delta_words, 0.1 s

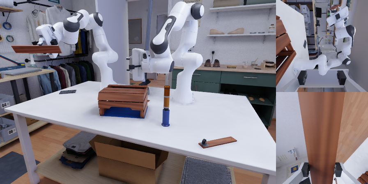R -566 30 1012, -9 50 -86, 5 87 50, 49. L -63 139 1060, -92 0 39, 0 -100 1, 62. Camera 468, 0 29 96, 100 1 0

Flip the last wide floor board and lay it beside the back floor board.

R right 47 down 8 near 13 tipnear 5 ccw 12 tipright 1 close 10 L right 0
